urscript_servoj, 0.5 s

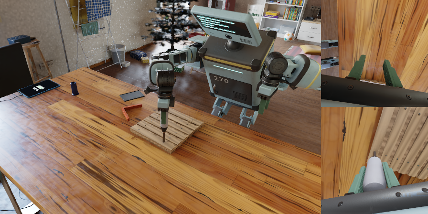R joints 125 11 -81 58 -93 100 108, 639 -91 172, 0 0 -100, -88 -48 0, 37. L joints 142 58 -83 115 -69 106 -32, 431 279 267, -1 0 -100, 100 -4 -1, 41. Torso joints 333. Base. Camera 1400 457 818, -68 -51 -53, -60 80 1
servoj([2.1829, 0.2003, -1.4058, 1.0053, -1.6219, 1.7406, 1.8762]) # right
rq_move(169) # right
servoj([2.4820, 1.0170, -1.4553, 2.0057, -1.2120, 1.8579, -0.5561]) # left
rq_move(159) # left
set_torso([0.333])
set_base([0.000, 0.000, 0.0000])

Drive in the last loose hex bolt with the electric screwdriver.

servoj([2.1707, 0.2017, -1.4077, 1.0043, -1.6210, 1.7321, 1.8734]) # right
rq_move(192) # right
servoj([2.4825, 1.0156, -1.4557, 2.0045, -1.2132, 1.8585, -0.5556]) # left
